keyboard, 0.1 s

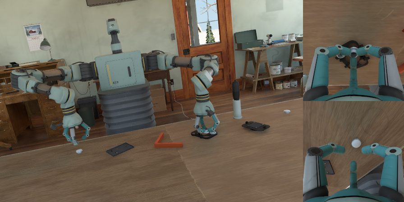R -430 429 1112, 4 100 1, -13 0 99, 44, tips 0 -30 133, 26 15 133, -26 15 132. L 188 455 1078, -1 100 0, -80 -1 -60, 17, tips 0 17 132, 14 -8 132, -14 -8 132. Base. Camera 1247, -4 24 97, 99 15 0

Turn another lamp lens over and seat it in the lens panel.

R> f4 L> x3
